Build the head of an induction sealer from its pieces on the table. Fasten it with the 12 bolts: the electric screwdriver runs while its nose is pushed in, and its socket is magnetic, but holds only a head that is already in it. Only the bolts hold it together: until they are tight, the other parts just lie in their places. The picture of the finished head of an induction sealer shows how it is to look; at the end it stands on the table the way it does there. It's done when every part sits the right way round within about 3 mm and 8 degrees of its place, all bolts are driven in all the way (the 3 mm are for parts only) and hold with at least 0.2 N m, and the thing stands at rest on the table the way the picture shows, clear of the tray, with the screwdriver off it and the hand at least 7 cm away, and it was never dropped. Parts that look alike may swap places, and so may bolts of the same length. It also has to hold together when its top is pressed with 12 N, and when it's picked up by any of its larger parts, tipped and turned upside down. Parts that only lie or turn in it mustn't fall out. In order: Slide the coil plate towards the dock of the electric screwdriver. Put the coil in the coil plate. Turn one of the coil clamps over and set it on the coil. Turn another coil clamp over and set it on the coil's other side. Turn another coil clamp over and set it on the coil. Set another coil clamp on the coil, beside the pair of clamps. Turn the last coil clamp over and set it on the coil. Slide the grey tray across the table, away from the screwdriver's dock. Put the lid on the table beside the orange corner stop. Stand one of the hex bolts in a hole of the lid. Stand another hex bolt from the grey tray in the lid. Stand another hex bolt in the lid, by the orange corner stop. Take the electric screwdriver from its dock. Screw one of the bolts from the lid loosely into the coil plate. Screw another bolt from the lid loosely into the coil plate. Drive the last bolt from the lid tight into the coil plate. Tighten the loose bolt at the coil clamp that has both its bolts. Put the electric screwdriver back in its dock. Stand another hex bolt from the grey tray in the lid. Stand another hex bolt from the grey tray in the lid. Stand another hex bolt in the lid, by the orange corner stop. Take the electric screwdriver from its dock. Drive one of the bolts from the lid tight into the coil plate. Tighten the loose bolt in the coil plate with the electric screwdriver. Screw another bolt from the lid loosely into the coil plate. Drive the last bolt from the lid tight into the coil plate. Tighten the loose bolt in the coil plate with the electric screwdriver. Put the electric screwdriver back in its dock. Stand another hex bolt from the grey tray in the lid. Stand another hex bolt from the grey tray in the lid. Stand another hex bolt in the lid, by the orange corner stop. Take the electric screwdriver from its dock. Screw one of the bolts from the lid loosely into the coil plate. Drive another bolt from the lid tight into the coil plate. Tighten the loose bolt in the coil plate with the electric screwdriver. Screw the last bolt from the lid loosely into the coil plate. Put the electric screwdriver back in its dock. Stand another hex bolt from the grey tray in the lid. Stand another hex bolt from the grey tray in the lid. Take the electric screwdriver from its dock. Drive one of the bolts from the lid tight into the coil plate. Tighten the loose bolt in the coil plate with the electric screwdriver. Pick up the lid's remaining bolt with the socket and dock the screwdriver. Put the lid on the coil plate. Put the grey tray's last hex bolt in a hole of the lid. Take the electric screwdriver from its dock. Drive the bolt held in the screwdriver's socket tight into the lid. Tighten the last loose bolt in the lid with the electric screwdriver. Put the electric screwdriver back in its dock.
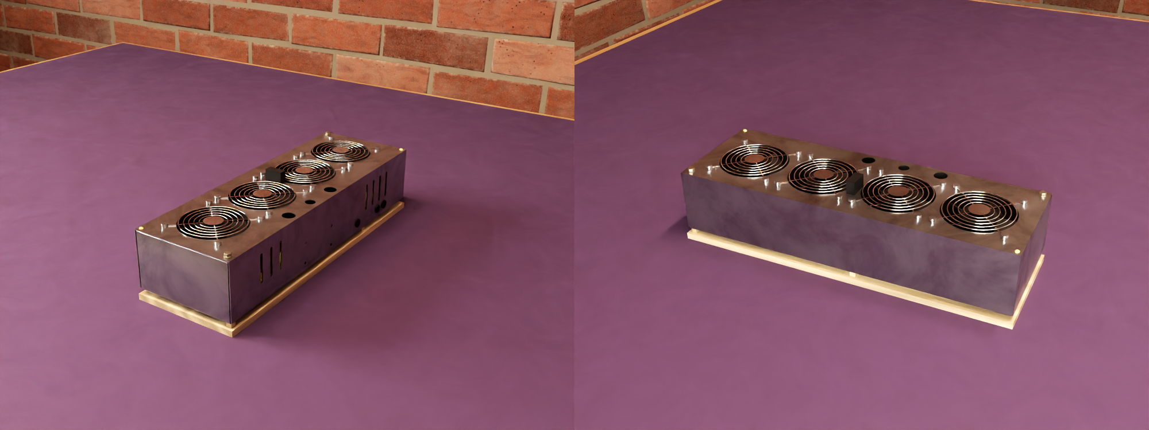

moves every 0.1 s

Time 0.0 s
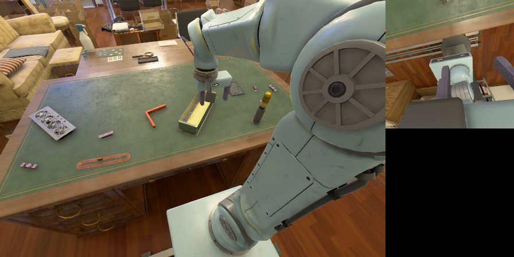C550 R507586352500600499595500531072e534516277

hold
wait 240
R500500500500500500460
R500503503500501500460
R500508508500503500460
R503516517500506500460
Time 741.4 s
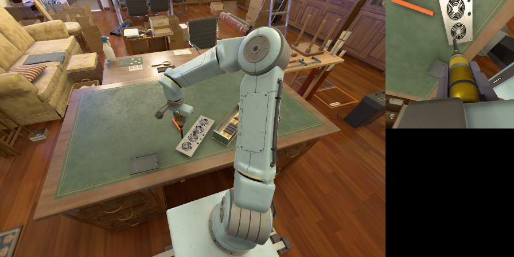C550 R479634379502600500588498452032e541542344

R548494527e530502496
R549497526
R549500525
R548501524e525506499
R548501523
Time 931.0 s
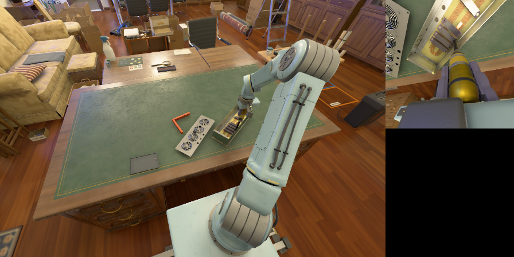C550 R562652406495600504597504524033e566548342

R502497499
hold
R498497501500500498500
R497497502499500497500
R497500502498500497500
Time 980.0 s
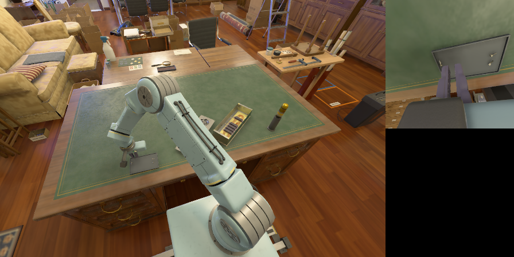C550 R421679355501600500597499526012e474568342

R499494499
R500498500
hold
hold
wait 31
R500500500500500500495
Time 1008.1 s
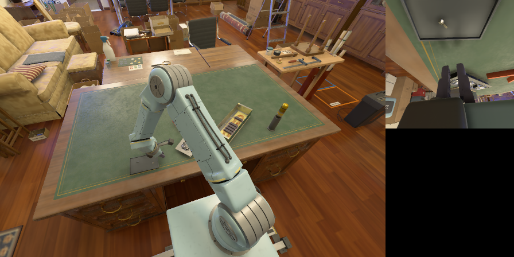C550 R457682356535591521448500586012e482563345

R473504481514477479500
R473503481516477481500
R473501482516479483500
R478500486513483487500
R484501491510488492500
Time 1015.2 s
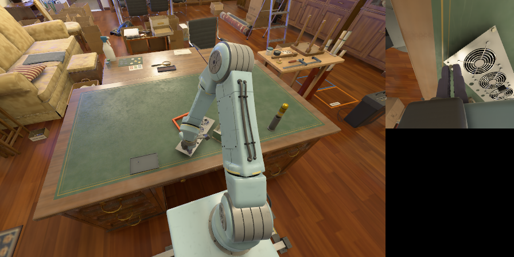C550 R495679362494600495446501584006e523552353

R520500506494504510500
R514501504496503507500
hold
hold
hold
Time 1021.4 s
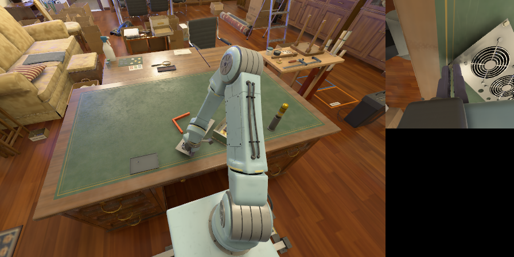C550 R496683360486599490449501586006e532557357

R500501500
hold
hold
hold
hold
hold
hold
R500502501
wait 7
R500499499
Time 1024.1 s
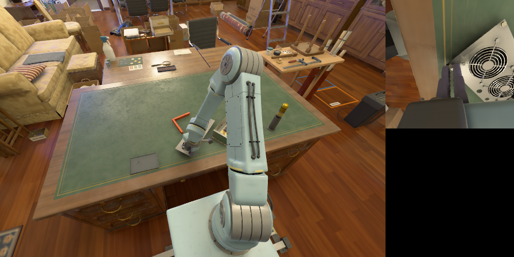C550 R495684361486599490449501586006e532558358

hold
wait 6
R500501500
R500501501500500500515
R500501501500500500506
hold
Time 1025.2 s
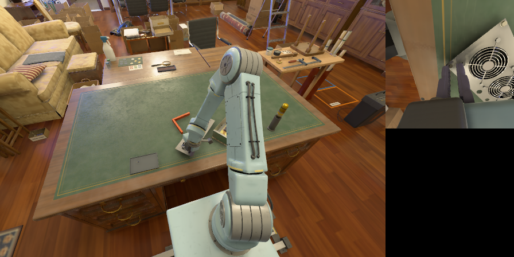C550 R495684361486599490449501586012e532558358

hold
hold
hold
hold
hold
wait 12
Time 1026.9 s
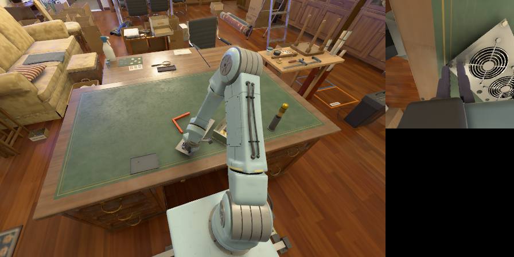C550 R495684361486599490449501586012e532558358

hold
hold
hold
hold
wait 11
R500500499
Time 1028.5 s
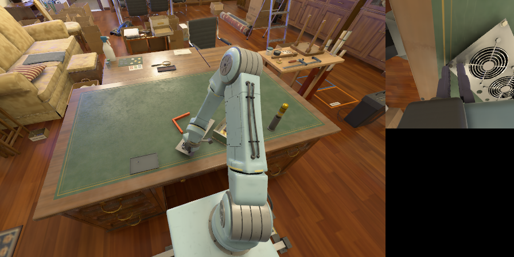C550 R495684361486599490449501586012e532558358

R500499499
R500496499
R500492499
R500488499
R501483500
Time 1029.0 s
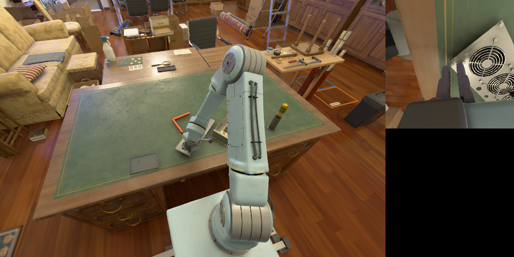C550 R495681360486599490449501586012e534556356

R500474500
R500466500500500500532
R500459501
R501453502
R501448502
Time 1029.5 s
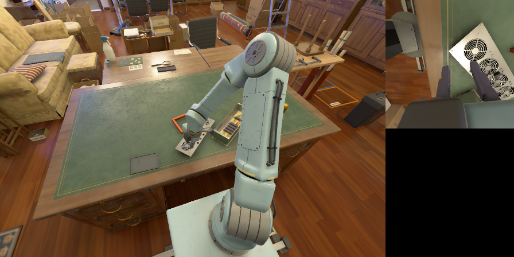C550 R495661361486599491449501586041e546544345

R503448502
R509455504500503500500
R519467506500507500500
R530480512500511499500
R539489518500515499500
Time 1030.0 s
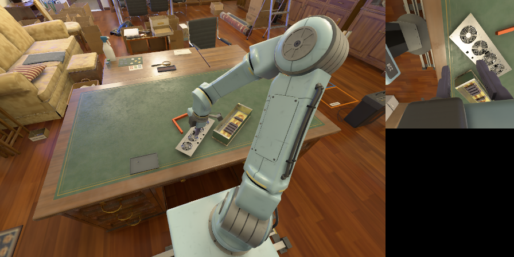C550 R503640364486599493458501591044e556534329

R545495521500518498500
R549497521500518498500
R550497520500518498500
R551497520500519498500
R549497519500518498500
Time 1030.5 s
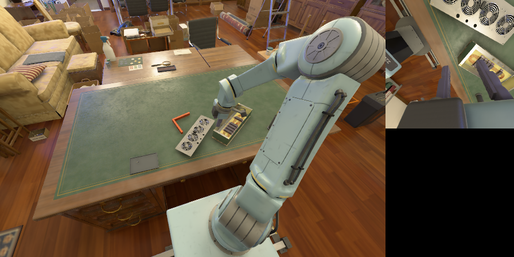C550 R529638375487599497491501600044e565533323

R549496519500518497500
R550496521500518497500
R549497521500518498500
R549499521500518498500
R547500520500518498500
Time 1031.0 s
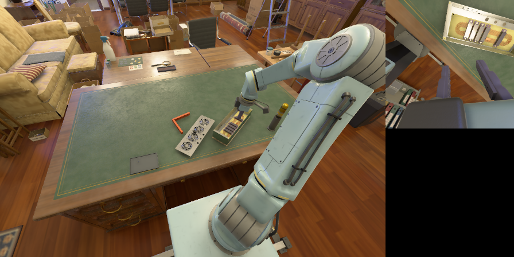C550 R553636385490600501522502598044e572536322

R548499519499518498500
R550498519499518498500e515512507
R550499519499518497500
R549500520499518498500
R547500520499518498500
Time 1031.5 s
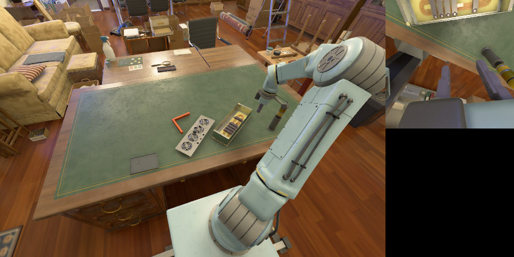C550 R580636396495600501554502584044e579543327

R548501520499518498500
R548501521499518498500
R550501520499518498500
R548501518499517498500e515527516
R542501515499515499500
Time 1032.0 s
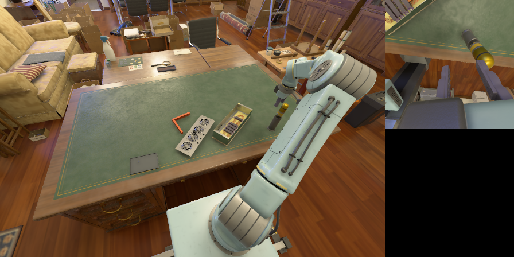C550 R606636407498600500579501561044e586555336

R531500511499512499500
R518499508499507499500
R507499504500503499500
hold
R500500500
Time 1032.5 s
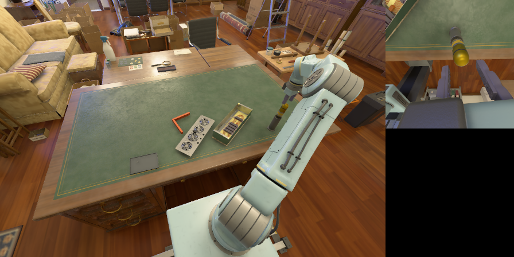C550 R618636412500600499588501548044e589561340

hold
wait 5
R500504500
R500511500
R501522501
R503530503
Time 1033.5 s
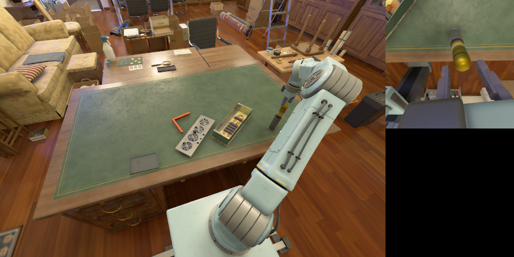C550 R618641412500600499588501548044e590563341

R502532502
R501528501
R500520500
R500513500500500500492
R501509500
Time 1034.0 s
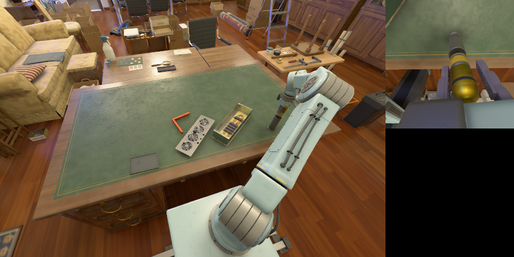C550 R619654413500600499588501548040e592570344

R502506501
R502504501
R502504500
hold
R502504500500500500464
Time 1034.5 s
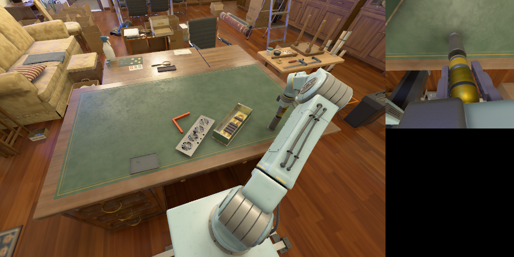C550 R619655413499600499588501548036e593571344

hold
hold
hold
hold
hold
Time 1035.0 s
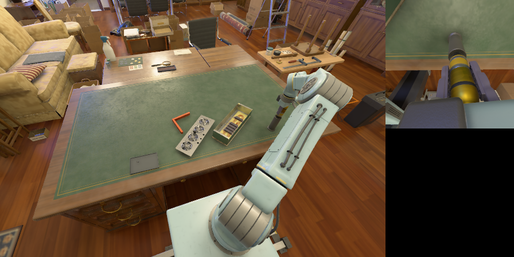C550 R619655413499600499588501548033e593571344

hold
hold
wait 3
R503502500
R502498500
R502489501
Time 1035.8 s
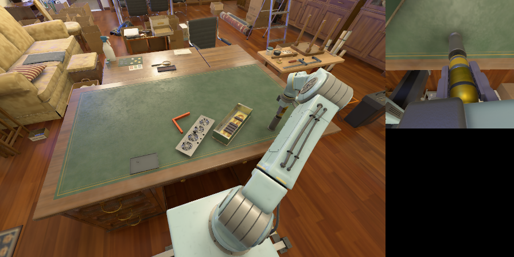C550 R619655413499600498588502548032e592571344

R502474501
R501459501
R501450499
R502451498
R501457498e496486493
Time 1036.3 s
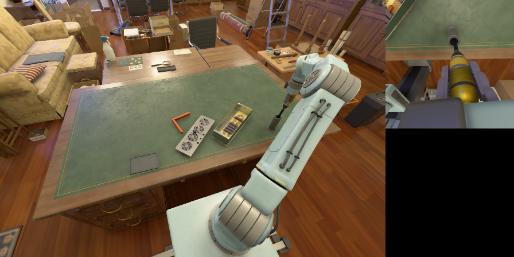C550 R620635413499600499588501548032e589562341

R498468498
R495482496
R486495494
R473502490
R462505486
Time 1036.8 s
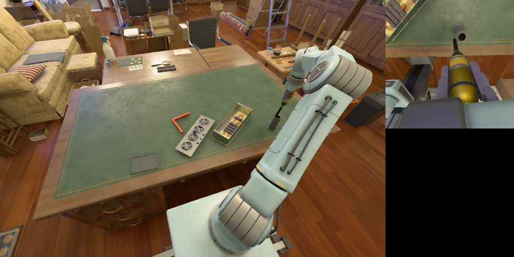C550 R612627409499600499588501548032e585555336

R455505483
R451506481
R451506479
R452507479
R451507480
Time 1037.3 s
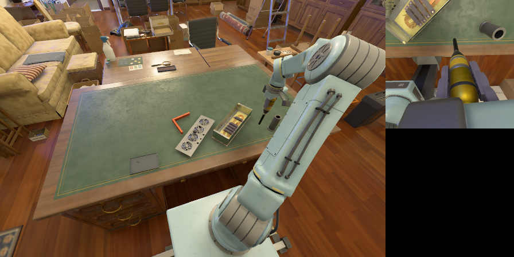C550 R586631398500600499588501548032e574541329

R450507481e480484490
R449507480
R450506480
R450506481
R452506481
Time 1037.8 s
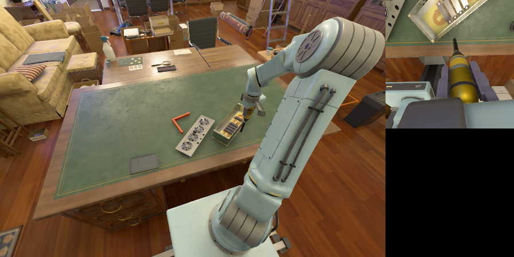C550 R558635387500600499588501548032e562533324

R453505481
R452503481
R451501480
R451501480e478492495
R450502479
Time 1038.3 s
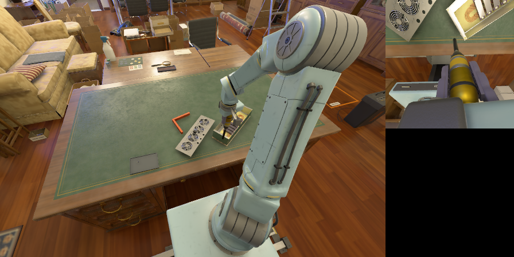C550 R532637376500600499588500548032e550528322

R450502480
R450500481500500499500
R451499482
R451502483
R453506484
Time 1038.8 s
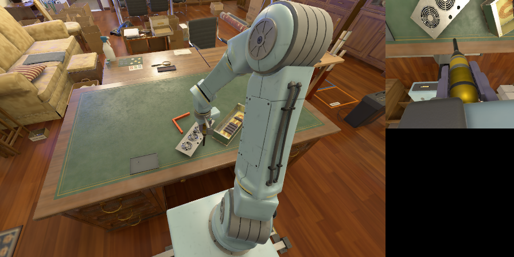C550 R505638366502600499588499548032e536526321

R456511483e480505510
R464513484
R476512488
R488508494
R496504498
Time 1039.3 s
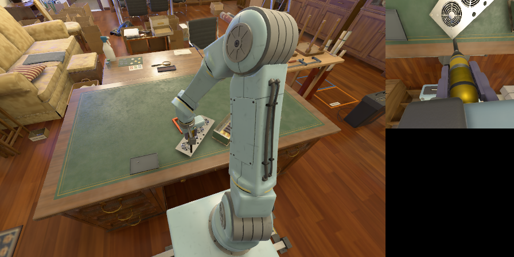C550 R492644360502600499588499548032e527529325

R499500500
hold
R500499500
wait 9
R499501500
R498506499
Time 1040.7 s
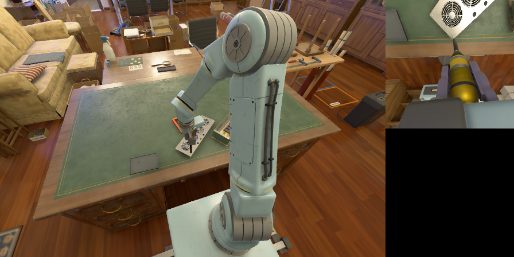C550 R491645360501600499588499548032e526529326

R497511498
R498512499
R498511499
R500508500
R500505500
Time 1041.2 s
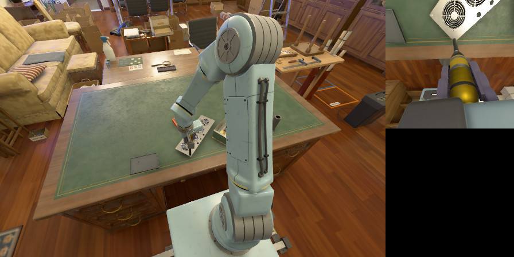C550 R490651359501600499588499548032e524532330

hold
hold
hold
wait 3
R500501501
hold
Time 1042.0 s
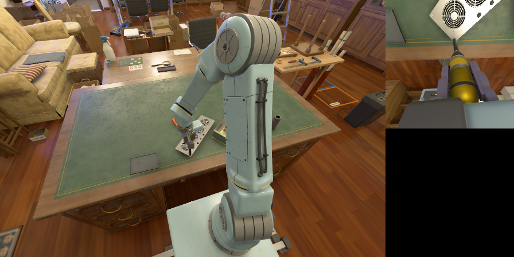C550 R490651359502600499588499548032e523532330

hold
hold
hold
hold
R500501500
hold
R500500499
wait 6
R500500499
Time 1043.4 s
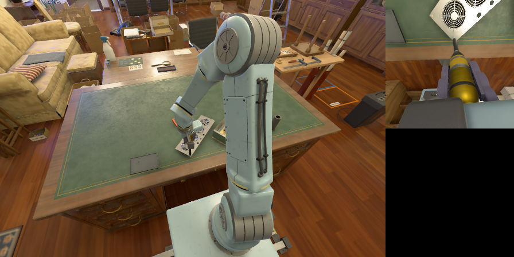C550 R490651359502600499588499548032e523532330

R502500497
R503501497
R501501502
R499501504
R501502501
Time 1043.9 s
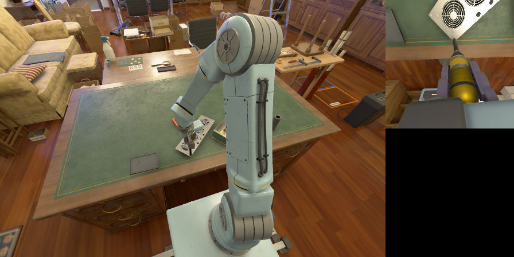C550 R491651359502600499588499548032e524532330

R502502498
R501501501
R499501504
R499501502
R499501499
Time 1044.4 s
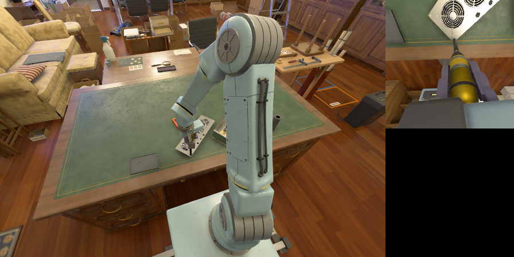C550 R491651359502600499588499548032e524532330

hold
hold
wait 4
R500502499
R500505499
R500507500
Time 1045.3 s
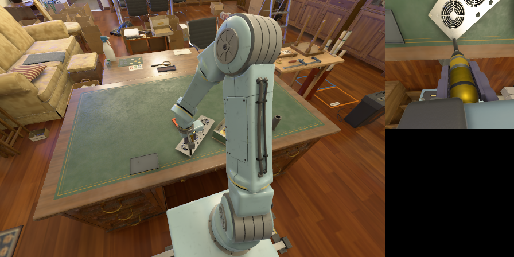C550 R491651359502600500588499548032e523532330

R500507500
R499505500
hold
R499501500
R499497501
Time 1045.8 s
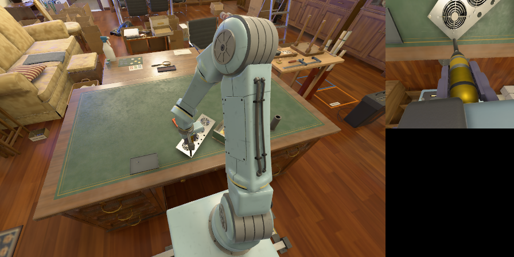C550 R491653359503600499588498548032e522533331

R499493501
R499490501
R501487500
R500484500
R500485500
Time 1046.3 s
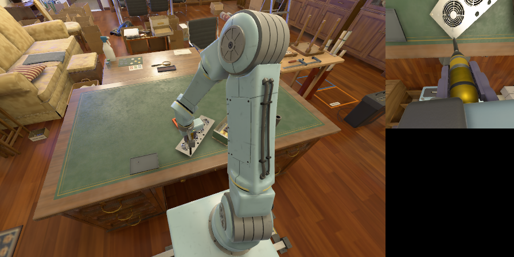C550 R491647359502600499588499548032e525530327

R500492500
hold
hold
hold
hold
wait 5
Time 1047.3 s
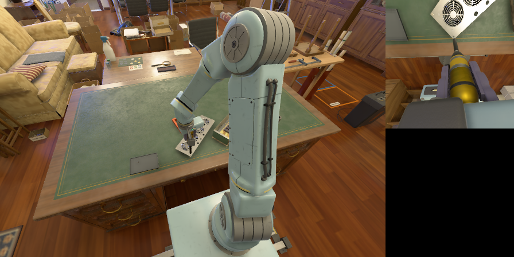C550 R491645359501600499588499548032e526529325

hold
hold
hold
hold
hold
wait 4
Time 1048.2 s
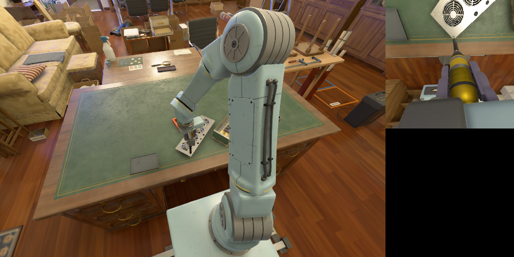C550 R491645359501600499588499548032e526529325

R502495501
R504488504
R509480509500501500500
R516474516500502500500
R525475523500503500500
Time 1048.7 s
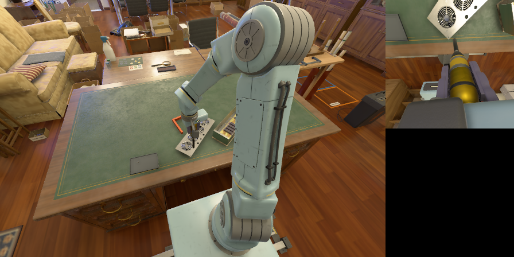C550 R496636364501600499589499546032e530526321

R533484530500504500500
R536493535500504499500
R537498539500504499500e520511517
R537499540500505500500
R539498540500505500500
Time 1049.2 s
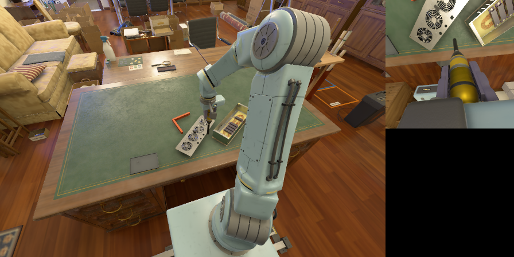C550 R515633384501600498592500539032e540530326

R538498538500505499500
R539499539500505499500
R539501540500505500500
R539502539500505500500
R539503538500505499500
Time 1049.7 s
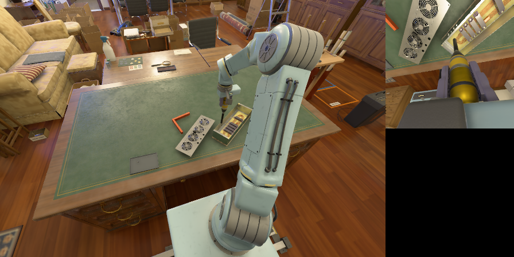C550 R537633406502600497595499530032e549538337

R540503537500504499500
R537502533500504500500
R531501528500504500500
R520502520
R510506511500501499500
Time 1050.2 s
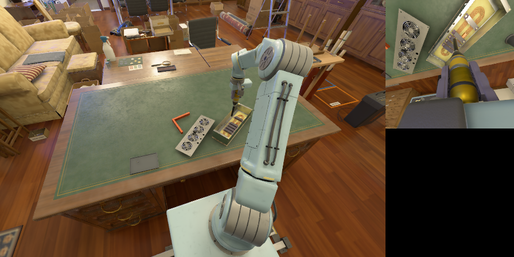C550 R552635421502600496597499524032e556549348

R503513504
R500522501
R499525500e506511508
R499521499
R500513499
